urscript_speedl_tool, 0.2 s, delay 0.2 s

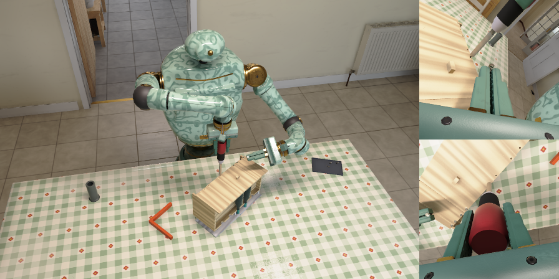R 57 985 1039, 0 100 -1, -98 0 -19, 36. L 179 1065 1077, -96 20 -18, -25 -45 86, 2. Base. Camera 1318, 1 67 74, 100 -1 0

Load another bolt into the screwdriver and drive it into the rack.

speedl(in_tool([0.000, 0.000, 0.005, 0.00, 0.00, 0.00]), a=5) # right
rq_move(255) # right
speedl(in_tool([0.038, -0.003, 0.093, -0.04, 0.18, 0.69]), a=5) # left
rq_move(254) # left
set_base([0.000, 0.000, 0.00])
